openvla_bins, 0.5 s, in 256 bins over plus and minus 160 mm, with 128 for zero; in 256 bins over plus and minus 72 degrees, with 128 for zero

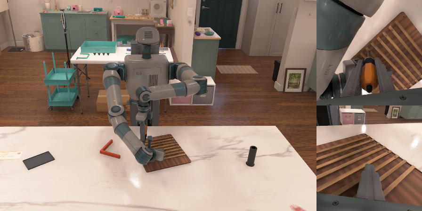R 19 266 1655, 35 5 93, 91 21 -36, 0. L -81 173 1566, -2 89 46, 24 -44 87, 27. Base. Camera 1775, 3 -89 -45

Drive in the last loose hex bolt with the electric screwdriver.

128 128 128 128 128 128 0 128 129 128 128 128 128 33 128 128 128
